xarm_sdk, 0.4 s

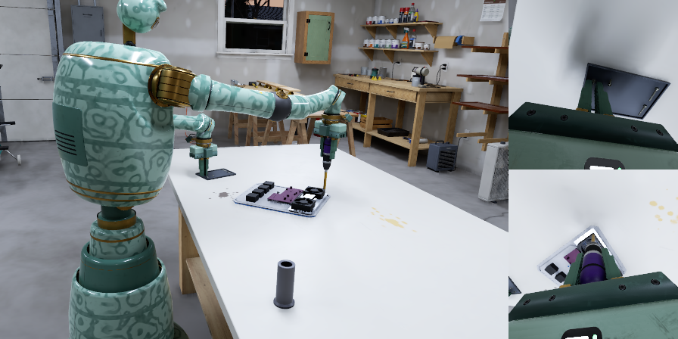R 632 -412 168, 0 0 -100, -7 -100 0, 32. L 470 88 15, 0 0 -100, 99 -17 0, 7. Base. Camera -716 -1223 557, 72 63 -28, 66 -75 4
right.set_servo_cartesian([631.6, -411.5, 167.8, -179.7, 0.0, -3.8])
right.set_gripper_position(245)
left.set_servo_cartesian([469.6, 88.3, 15.1, 179.8, 0.2, 80.3])
left.set_gripper_position(57)
base.move(0.0, 0.0, 0.0)

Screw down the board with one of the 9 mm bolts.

right.set_servo_cartesian([632.0, -411.6, 162.8, -179.8, -0.1, -3.8])
right.set_gripper_position(1)
left.set_servo_cartesian([470.2, 87.9, 14.7, 179.8, 0.2, 80.3])
left.set_gripper_position(67)
base.move(0.1, 0.2, 0.0)
